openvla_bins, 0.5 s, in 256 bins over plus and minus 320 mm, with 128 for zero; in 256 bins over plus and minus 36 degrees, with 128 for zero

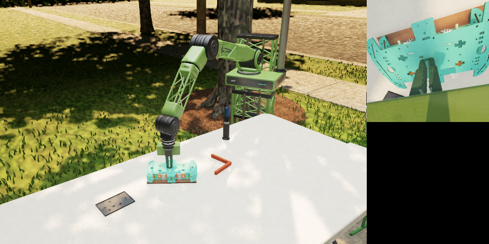R -69 232 1524, 3 91 40, 100 -2 -1, 7. Base. Camera 1641, -2 -91 -41

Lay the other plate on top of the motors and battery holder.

128 129 127 128 128 128 0 128 128 128
